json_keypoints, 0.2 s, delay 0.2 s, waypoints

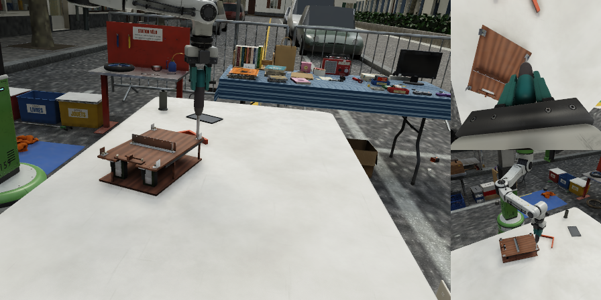R 838 -170 1021, 0 0 -100, 90 43 0, 32. Base. Camera 1051 -1332 1266, -9 93 -36, 99 13 7
{"arm": {"points": [838.4, -169.9, 1140.7, 814.6, -181.2, 1020.8, 862.0, -158.8, 1020.7]}, "base": [0.0, 0.0, 0.000]}

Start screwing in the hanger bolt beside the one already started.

{"arm": {"points": [839.0, -171.0, 1142.3, 829.1, -173.3, 1022.3, 848.6, -168.9, 1022.3]}, "base": [0.0, -0.4, 0.000]}
